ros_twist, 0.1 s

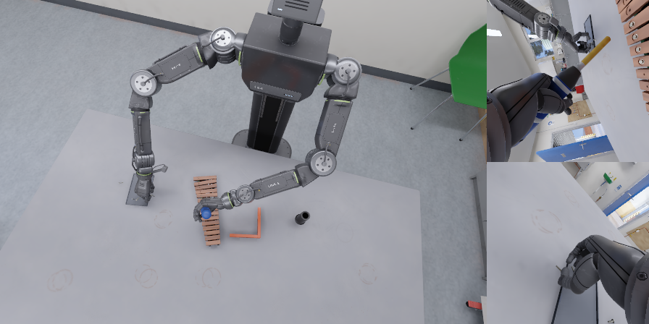R 557 -416 19, 0 0 -100, 100 5 0, 3, tips 15 28 91, 15 51 92, 5 37 62, -8 34 56, -18 33 50. L 620 -149 160, 85 -29 -45, 24 95 -18, 0, tips 14 -48 101, 18 -59 104, 4 -34 103, -10 -49 102, -23 -47 90. Base. Camera 770 12 1137, -40 -6 -92, -26 96 5

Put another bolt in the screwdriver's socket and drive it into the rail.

right_twist: {linear: {x: 0.005, y: -0.001, z: -0.056}, angular: {x: 0.00, y: 0.00, z: 0.00}}
right_gripper: {position: 0.003}
right_thumb: {thumb_x: 0.000, thumb_y: 0.000, thumb_z: 0.000}
right_index: {index_x: 0.000, index_y: 0.000, index_z: 0.000}
right_middle: {middle_x: 0.000, middle_y: 0.000, middle_z: 0.000}
right_ring: {ring_x: 0.000, ring_y: 0.000, ring_z: 0.000}
right_little: {little_x: 0.000, little_y: 0.000, little_z: 0.000}
left_twist: {linear: {x: 0.000, y: 0.000, z: 0.000}, angular: {x: 0.00, y: 0.00, z: 0.00}}
left_gripper: {position: 0.000}
left_thumb: {thumb_x: 0.000, thumb_y: 0.000, thumb_z: 0.000}
left_index: {index_x: 0.000, index_y: 0.000, index_z: 0.000}
left_middle: {middle_x: 0.000, middle_y: 0.000, middle_z: 0.000}
left_ring: {ring_x: 0.000, ring_y: 0.000, ring_z: 0.000}
left_little: {little_x: 0.000, little_y: 0.000, little_z: 0.000}
cmd_vel: {linear: {x: 0.000, y: 0.000}, angular: {z: 0.00}}
